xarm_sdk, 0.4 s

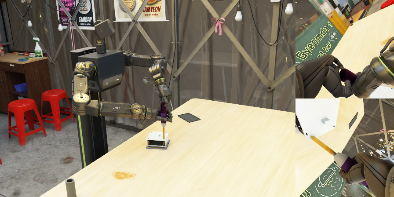R 638 -139 178, 97 7 -23, -9 99 -10, 0, tips 14 41 101, 19 41 105, 5 37 102, -10 38 102, -22 42 91. L 600 -142 257, 0 0 -100, -86 51 0, 16, tips 13 -19 91, 14 -57 92, 5 -37 53, -8 -36 47, -18 -35 43. Base. Camera 1445 -1531 837, -54 78 -31, 83 55 -5
right.set_servo_cartesian([638.3, -139.0, 178.2, -156.0, 75.1, -151.5])
right.set_gripper_position(0)
right.move_thumb(13.9, 40.7, 100.8)
right.move_index(18.6, 41.0, 104.7)
right.move_middle(5.2, 37.4, 102.2)
right.move_ring(-10.5, 37.9, 102.1)
right.move_little(-21.9, 42.5, 91.2)
left.set_servo_cartesian([600.0, -142.1, 257.0, -179.8, 0.1, -120.5])
left.set_gripper_position(170)
left.move_thumb(13.4, -18.6, 91.2)
left.move_index(14.1, -57.2, 92.3)
left.move_middle(5.1, -37.4, 52.7)
left.move_ring(-8.5, -35.7, 47.0)
left.move_little(-18.1, -34.9, 42.7)
base.move(0.0, 0.0, 0.0)

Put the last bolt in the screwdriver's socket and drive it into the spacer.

right.set_servo_cartesian([638.5, -139.0, 173.5, -155.5, 75.0, -151.2])
right.set_gripper_position(5)
right.move_thumb(12.0, 63.8, 86.9)
right.move_index(14.7, 14.8, 87.1)
right.move_middle(4.0, 33.2, 99.4)
right.move_ring(-10.5, 37.8, 102.1)
right.move_little(-21.8, 42.2, 91.1)
left.set_servo_cartesian([601.4, -141.7, 250.5, -179.9, 0.1, -120.3])
left.set_gripper_position(13)
left.move_thumb(16.4, -42.2, 79.9)
left.move_index(20.1, -33.2, 76.4)
left.move_middle(5.1, -37.4, 52.6)
left.move_ring(-8.5, -35.5, 47.0)
left.move_little(-17.6, -34.2, 43.5)
